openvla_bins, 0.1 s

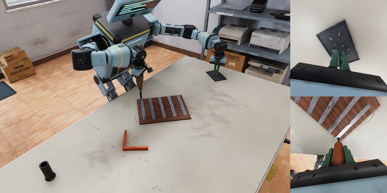R -32 -89 1292, 3 72 69, -47 62 -63, 31. L 546 -188 1599, 3 83 56, 90 22 -37, 8. Base. Camera 851, -5 -81 -59

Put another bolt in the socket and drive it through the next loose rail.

128 128 128 128 128 128 0 129 129 129 131 139 134 20 128 128 128
